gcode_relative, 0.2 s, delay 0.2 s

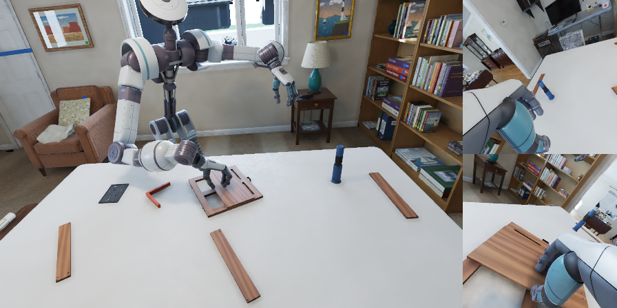R 607 -199 39, 1 3 -100, 37 93 3, 31, tips 21 33 152, 30 84 154, 6 86 154. L 660 245 335, 0 0 -100, -100 1 0, 45, tips 21 -25 153, 30 -91 155, 6 -91 154. Base. Camera 1423 -792 760, -66 57 -49, 68 72 -9

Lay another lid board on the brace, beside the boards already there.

T1 G91 G1 X0.0 Y0.0 Z0.0 A0.0 B0.0 C0.0 S42.7
T1 M100 (thumb) -0.1 -2.5 -0.6
T1 M100 (index) -0.2 3.0 0.0
T1 M100 (middle) 0.0 2.9 0.0
T2 G91 G1 X0.0 Y0.0 Z0.0 A0.0 B0.0 C0.0 S45.6
